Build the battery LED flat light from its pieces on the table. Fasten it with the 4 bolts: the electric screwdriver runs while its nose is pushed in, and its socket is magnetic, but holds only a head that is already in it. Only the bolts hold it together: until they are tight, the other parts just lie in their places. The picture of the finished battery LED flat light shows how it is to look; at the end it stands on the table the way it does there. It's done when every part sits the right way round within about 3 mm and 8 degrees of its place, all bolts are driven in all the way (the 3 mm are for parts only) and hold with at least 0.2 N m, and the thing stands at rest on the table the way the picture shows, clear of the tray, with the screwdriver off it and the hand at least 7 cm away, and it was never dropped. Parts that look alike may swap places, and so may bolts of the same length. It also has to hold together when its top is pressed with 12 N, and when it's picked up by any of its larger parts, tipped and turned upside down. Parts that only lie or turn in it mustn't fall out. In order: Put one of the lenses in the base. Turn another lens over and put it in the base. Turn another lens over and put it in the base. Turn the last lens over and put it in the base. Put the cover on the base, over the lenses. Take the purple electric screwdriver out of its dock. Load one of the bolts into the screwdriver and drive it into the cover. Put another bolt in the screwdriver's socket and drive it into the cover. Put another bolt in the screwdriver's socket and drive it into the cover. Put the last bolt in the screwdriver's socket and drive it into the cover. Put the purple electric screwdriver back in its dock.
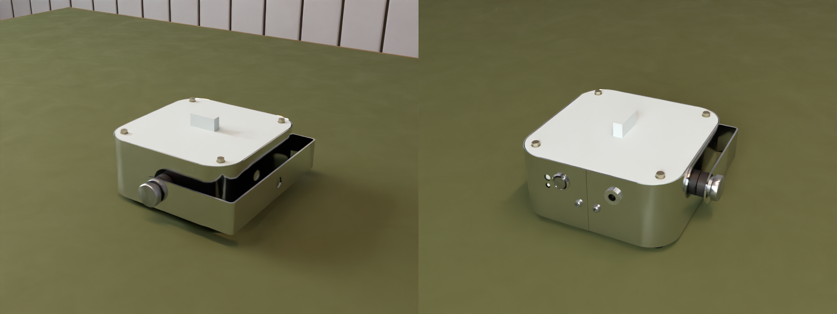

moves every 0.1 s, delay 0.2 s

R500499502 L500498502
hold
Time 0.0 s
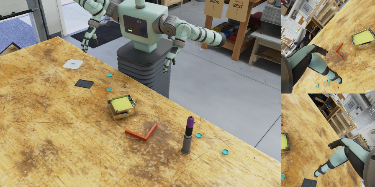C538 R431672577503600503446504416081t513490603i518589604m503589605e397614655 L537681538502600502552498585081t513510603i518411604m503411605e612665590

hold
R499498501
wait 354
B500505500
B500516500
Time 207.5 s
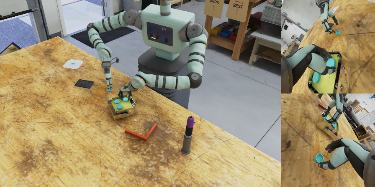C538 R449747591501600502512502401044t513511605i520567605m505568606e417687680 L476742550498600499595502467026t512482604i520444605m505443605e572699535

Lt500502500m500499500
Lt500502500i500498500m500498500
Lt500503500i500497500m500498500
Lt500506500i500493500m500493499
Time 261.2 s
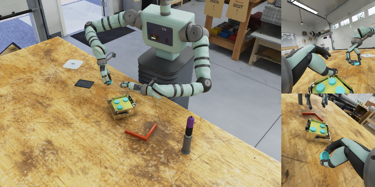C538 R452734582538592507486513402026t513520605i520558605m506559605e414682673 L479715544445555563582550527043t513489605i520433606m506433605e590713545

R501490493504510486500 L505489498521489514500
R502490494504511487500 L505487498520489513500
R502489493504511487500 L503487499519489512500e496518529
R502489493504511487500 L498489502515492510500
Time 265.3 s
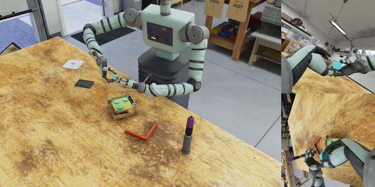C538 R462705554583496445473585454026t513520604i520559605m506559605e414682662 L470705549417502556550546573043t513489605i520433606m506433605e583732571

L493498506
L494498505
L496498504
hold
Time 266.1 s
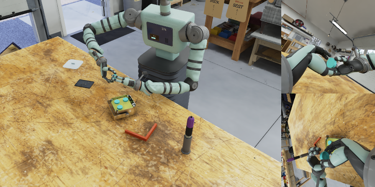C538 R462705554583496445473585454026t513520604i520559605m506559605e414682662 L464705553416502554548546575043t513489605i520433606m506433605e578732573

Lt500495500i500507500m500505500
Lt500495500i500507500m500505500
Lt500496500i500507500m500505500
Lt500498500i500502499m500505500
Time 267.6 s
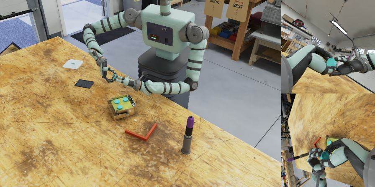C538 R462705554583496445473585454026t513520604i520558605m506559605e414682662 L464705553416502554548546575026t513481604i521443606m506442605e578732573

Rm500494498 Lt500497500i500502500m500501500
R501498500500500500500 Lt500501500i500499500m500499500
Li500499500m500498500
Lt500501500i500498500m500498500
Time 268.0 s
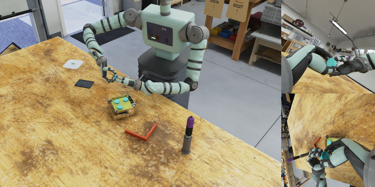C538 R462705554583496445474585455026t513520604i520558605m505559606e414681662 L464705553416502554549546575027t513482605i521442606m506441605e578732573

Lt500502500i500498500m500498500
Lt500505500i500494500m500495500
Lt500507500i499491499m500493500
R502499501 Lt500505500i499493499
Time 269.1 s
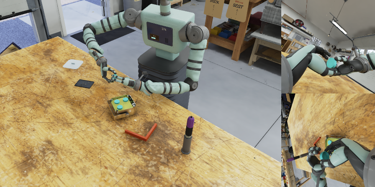C538 R462705554583496445474585455026t513520605i520558605m505559606e414681662 L464705553416502554548546575044t513489605i520432605m506432605e578732573

hold
Lt500498500i500502500m500502500
Lt500495500i500505500m500505500
Lt500495500
Lt500495500i500505500m500505500
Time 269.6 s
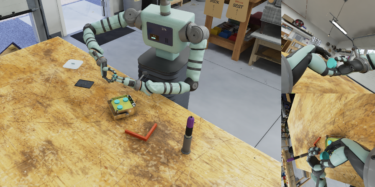C538 R462705554583496445474585455026t513520605i520558605m505559606e414681662 L464705553416502554548546575043t513488605i520433605m506433605e579732573

Lt500496500i500505500m500505500
Lt500496500i500505500m500505500
Lt500496500i500505500m500505500
Lt500498500i500505500m500501500
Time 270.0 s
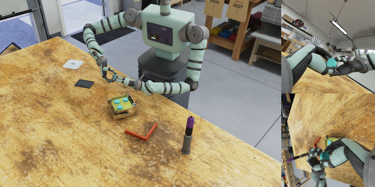C538 R462705554583496445474585455026t513520605i520558605m505559606e414681662 L464705553416502554548546575031t513483605i520440605m506440605e579732573

Lt500498500i500501500m499501500
Lt500493498i499502499m499503498
R501498500 Lt501489498i499504499m500505498
Lt501489497m500505498
Lt501489498i499506499m500506499
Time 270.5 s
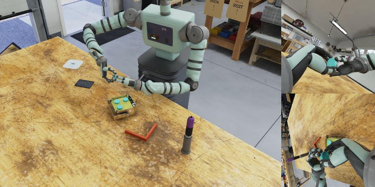C538 R462705554583496445474585455026t513520605i520558605m505559606e414681662 L464705553416502554548546575028t513482605i520442605m505441605e579732573

Ri499494498
Lt500490498
Lm500506498
hold
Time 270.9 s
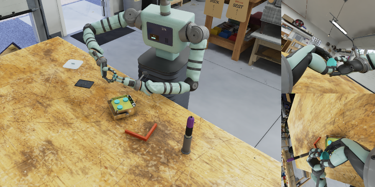C538 R462705554583496445474585455026t513520605i520558605m505559606e414681662 L464705553416502554548546575026t513480604i520442605m505441605e579732573

hold
Ri500495499
hold
hold
Ri499495499
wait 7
Rt500511497
hold
hold
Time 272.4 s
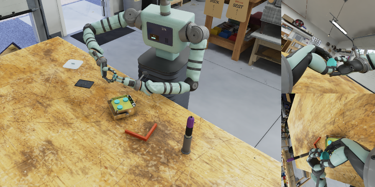C538 R462705554583496445474585455026t513520605i520558605m505559606e414681662 L464705553416502554548546575026t513481604i520442605m505442605e579732573

Rt500511498
hold
hold
hold
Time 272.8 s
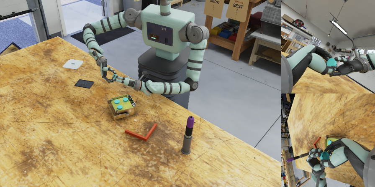C538 R462705554583496445474585455026t513520604i520558605m505559606e414681662 L464705553416502554548546575026t513481604i520442605m505442605e579732573

hold
hold
hold
hold
Lt500490498
hold
Rt501511498
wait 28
Li499506498
hold
Rt501507499i499497500m500496499
Rt500502500i500499500m500499500
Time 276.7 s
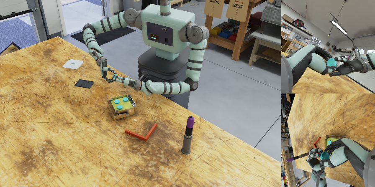C538 R462705554583496445474585455026t513520605i520558605m505559606e414681662 L464705553416502554548546575026t513481604i520442605m505442605e579732573

Rt500499500i500501500m500501500
Rt500499500i500501500m500501500
Rt500498500i500502500m500502500
Rt500498500i500503500m500503500
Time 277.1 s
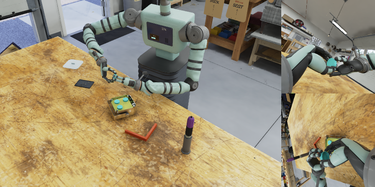C538 R462705554583496445474585455028t513519605i520559605m505560606e414681662 L464705553416502554548546575026t513481604i520443605m505442605e579732573

Rt500493500i500507500m500507500
Rm500507499
Rm500504499
hold
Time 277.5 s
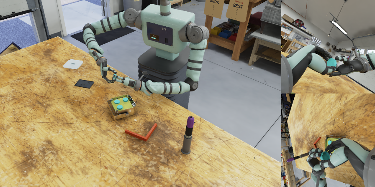C538 R462705554583496445474585455035t512516605i520563605m505564606e414681662 L464705553416502554548546575026t512481605i520443605m505442605e579732573

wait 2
R501499501
R499499502
R495499503
R491498507
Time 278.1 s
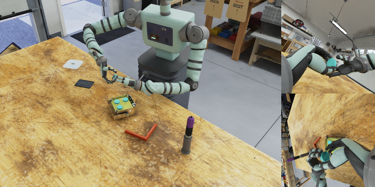C538 R462705554583496445474585455044t512511605i520567605m505568605e414681662 L464705553416502554548546575026t512481605i520443605m505442605e579732573

R489498510 L501498500499500500500
R487498510 L500497498498500498500
R488498508 L498495495497500496500
R492498505 L495493490496500492500
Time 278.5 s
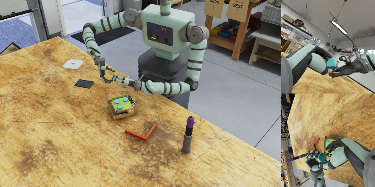C538 R458705557583496445474585455044t512511605i520567605m505568605e414681665 L464705553416502554549546574026t512481605i520443605m505442605e579732573

R496499504 L493491485494500489500
R497500507501500501500 L492489482492500487500
R494501512502500503500t500501499m500499500 L490488481490500485500
R487503521504501505500 L490488479490500484500e490409439
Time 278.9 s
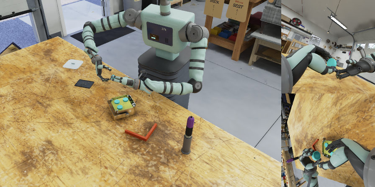C538 R454705560583496445474585455044t512511605i520567605m505568605e414680669 L461703549417515553554545571026t512481605i520443605m505442605e581722555

R480505530505501507500t500501500i500499500 L490488477490499483500
R476506536507501508500 L489487479489499483500
R477506534507501508500 L492487481490500485500
R488503520504500505500 L497491489495500491500e486456495
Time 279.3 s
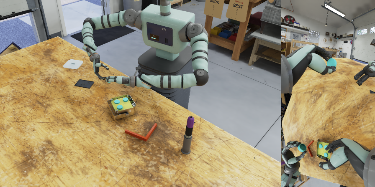C538 R448708568582505444467585460042t512512604i520567605m505567605e413675677 L456700540423541549563542565026t512481605i520443605m505442605e578686528

R498500506 L500496496e489472499
Le489476500
Le488474501
Le485471503
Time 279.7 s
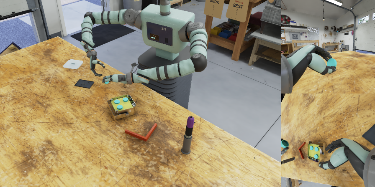C538 R442710578581515444461585466042t512512605i520566605m505567605e414669684 L453697534429555544568539562026t512481605i520443605m505442605e572664525

Le482468505
L501498503e478467508
Le475467511
R497499505501500502500 L500497498498500498500e475468514
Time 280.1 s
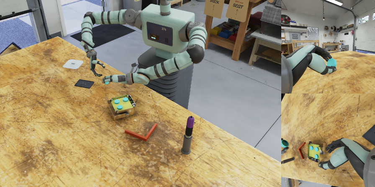C538 R442710577581515444461585466042t512512605i520566605m505567605e414669684 L453697534429555544568539562026t512481605i520443605m505442605e566651526

R485503519505501506500t500501500m500499500 L497494488494500492500
R476506533508501510500 L494489482491500486500
R473508540510502513500 L494490483491499484500e488480511
R473507541511502514500 L496491484490499484500
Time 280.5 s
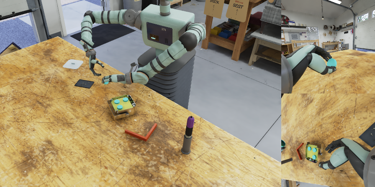C538 R439711581580520444457585469041t512512605i520566605m505567605e414666687 L452697532432560542570538560026t512481605i520443605m505442605e557638531

R474509541512501514500 L499492487489500484500i500505499
R474511541512501514500 L503494489490500484500
R472508540512502515500 L507496492490499484500
R472507540512502515500 L512499497490499485500t501489498e502494502
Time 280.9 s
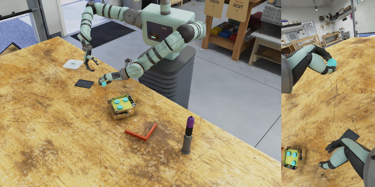C538 R427717599573544447441579483041t513513605i520566605m505566605e417653696 L450694525449580531578529555026t512481604i520443605m505442605e554630535

R471506541512502515500 L518502505490500485500e504492502
R472507540513502514500 L523506510490500484500e507491501
R473504538512502514500 L526508516490501486500
R474508539512502515500 L529521520492501487500
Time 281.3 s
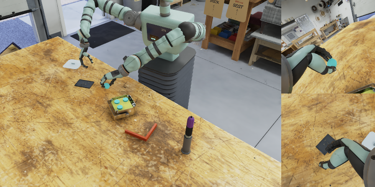C538 R414722617559567455425566498040t513513605i520566605m505566605e423643702 L455696522469593518583518552025t512481605i520443605m505442605e556627536

R472508539512502515500 L527529519494500490500
R470508539512502515500 L525535516495500492500
R472509539512502514500 L525540515496500493500
R473509540512502514500 L525542516497500494500t501491498i499505500m500505499
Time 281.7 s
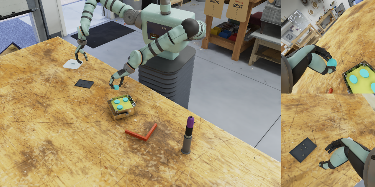C538 R401726635542584467413548511040t513513605i520566605m505566605e426636704 L467704529486599505586509550025t512481605i520443605m505442605e559626535

R473510541511502513500 L523540516497500495500t501495499i499503500m500503500
R505497496498500498500 L499492499500500501500t500496499i500503500m500503500
R518492478494499493500 Lt500497499i500503499m500503499
Lt500497500m500503500
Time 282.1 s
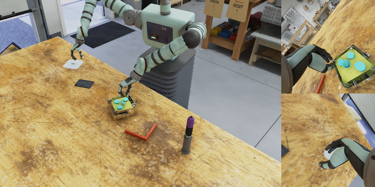C538 R388732653524595482406528520040t513513605i520566605m505566605e427634705 L477723535495600499587505550008t513469602i519449604m505448604e561637530

L501500501t500498500i500502500
Lt500498500
Lt500498499i500502500m500502499
Lt500497500i500503500m500503500
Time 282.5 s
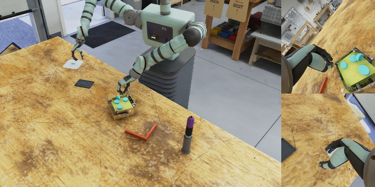C538 R392730647530593477408534518040t513513605i520566605m505566605e427634705 L474717533493600500587506550002t514466602i519452604m505452604e561634531

Lt500498500m500502500
Lt500498500m500502500
Lt500497499i499503499m500502499
hold
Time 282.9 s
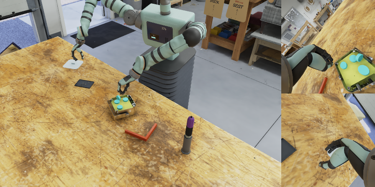C538 R392730647530593477408534518040t513513605i520566605m505566605e427634705 L474717533493600500587506550000t514464602i520454604m505454604e561634531

hold
Lm500502500
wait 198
Lt500500501i500501500m500499500
L501499500500501500500t500498500i500502500m500501500
L501499501500502500500
L500499503500504500500t500501500i500499500m500498500
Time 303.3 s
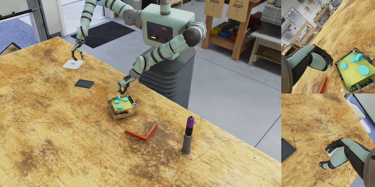C538 R392730647530593477408534518040t513513605i520566605m505566605e427634705 L474717533493600500587506550000t513464602i519455604m505456604e561634531

L499500504500506501500t500506501i501496500m500495501
L499501505500507501500t499515502i501488501m500487502
L500501505500507501500t500508502i501494501m500494501
L500501504500507501500t500510501i500492501m500492501
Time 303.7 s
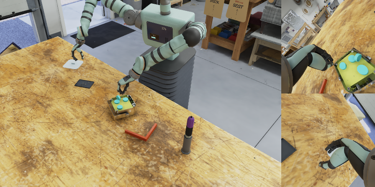C538 R392730647530593477408534518040t513513605i520566605m505566605e427634705 L473717534493600501589506544000t513465603i519454604m505454604e561634531

L499501504500508501500t500503500i500498500m500498500
L498501505500510501500t500508500i500493500m500493500
L498502506500512501500t500502500i500498500m500498500
L498502506500514501500t500507500i500494500m500494500
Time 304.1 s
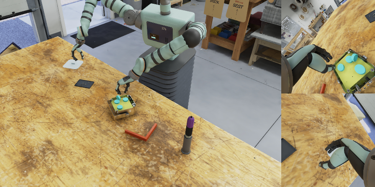C538 R392730647530593477408534518040t513513605i520566605m505566605e427634705 L473719536492600501594507534020t513477605i520445606m506444606e561635531

L498502507500516501500t500509500i500491500m500491500
L498503507500518501500t500509500
L498502507500519502500
L498502508500519502500
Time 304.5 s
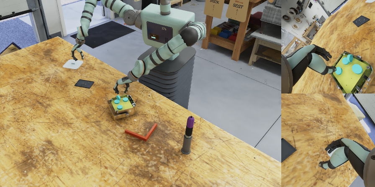C538 R392730647530593477408534518040t513513605i520566605m505566605e427634705 L471720539491600503599508513033t513483605i520438606m506438605e557633533

L497503508500519501500e480500510
L497504508500519501500
L497504507500519502500
L495502508500520502500
